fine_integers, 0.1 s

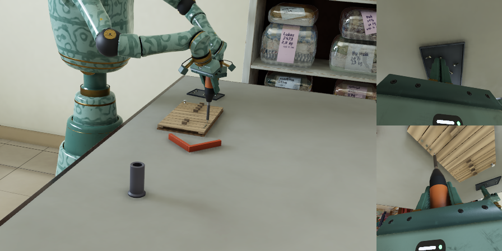R 547 -176 157, 23 41 -88, -87 49 0, 37. L 469 243 15, 0 0 -100, -53 -85 0, 2. Base. Camera 902 -1881 643, -23 91 -34, 96 27 6
54676,-17626,15711,-13579,23387,3416,3714,46912,24290,1518,30196,-8581,67,206,0,0,0

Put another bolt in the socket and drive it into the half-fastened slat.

54661,-17633,15810,-13578,23388,3417,18,46881,24308,1471,30200,-8591,81,527,0,-1,0
